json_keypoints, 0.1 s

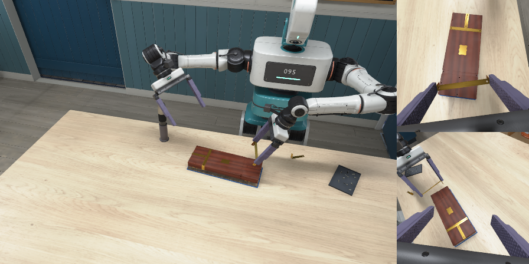R 436 -373 293, 26 58 -77, 70 -66 -27, 128. L 411 -89 137, 0 -44 -90, -99 -13 7, 116. Base. Camera 1331 -130 938, -76 -17 -62, -22 97 0
{"right": {"points": [404.1, -443.0, 385.6, 384.1, -323.8, 313.1, 487.5, -422.1, 273.8]}, "left": {"points": [411.0, -36.0, 245.1, 343.5, -98.0, 142.0, 478.3, -80.0, 133.0]}, "base": [0.0, 0.0, 0.000]}

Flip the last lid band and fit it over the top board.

{"right": {"points": [375.9, -475.9, 387.9, 358.9, -368.0, 298.8, 460.6, -472.9, 275.3]}, "left": {"points": [413.9, -73.4, 241.5, 351.0, -109.5, 126.9, 477.3, -103.4, 125.4]}, "base": [-0.1, 0.0, 0.000]}
